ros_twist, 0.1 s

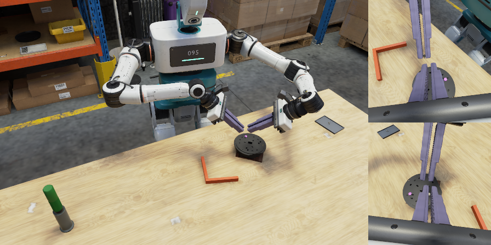R 449 126 152, 21 68 -71, 89 -43 -14, 6. L 459 171 152, -40 -59 -70, -90 38 20, 8. Base. Camera 1249 -288 927, -74 17 -65, 22 98 0

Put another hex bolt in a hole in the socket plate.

right_twist: {linear: {x: 0.047, y: 0.043, z: -0.149}, angular: {x: -0.32, y: -0.27, z: -0.12}}
right_gripper: {position: 0.000}
left_twist: {linear: {x: -0.011, y: 0.174, z: -0.029}, angular: {x: 0.60, y: 0.56, z: 1.05}}
left_gripper: {position: 0.009}
cmd_vel: {linear: {x: 0.000, y: 0.000}, angular: {z: 0.00}}
